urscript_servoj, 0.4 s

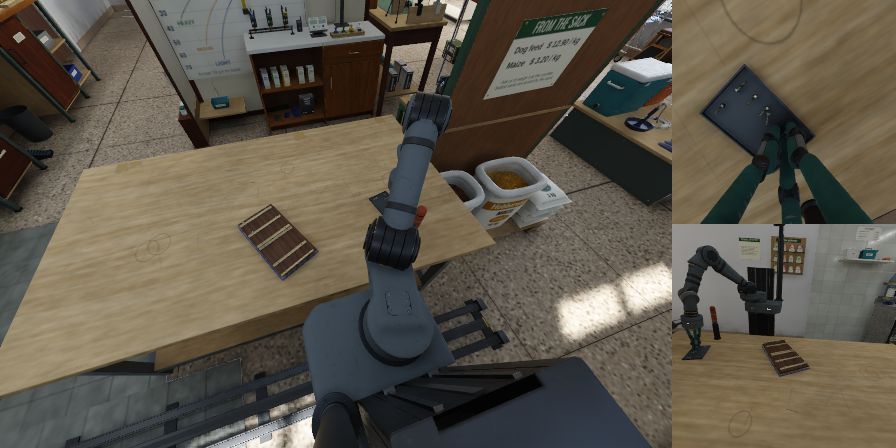R joints 16 19 48 107 -14 25 134, 518 -275 16, 2 -7 -100, 20 -98 8, 12. Torso joints 726. Base. Camera 8 148 788, 54 -16 -83, -29 -96 0
servoj([0.2719, 0.3398, 0.8430, 1.8675, -0.2466, 0.4362, 2.3402])
rq_move(230)
set_torso([0.726])
set_base([0.000, 0.000, 0.0000])

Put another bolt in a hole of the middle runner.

servoj([0.2730, 0.3404, 0.8433, 1.8672, -0.2475, 0.4352, 2.3389])
rq_move(254)
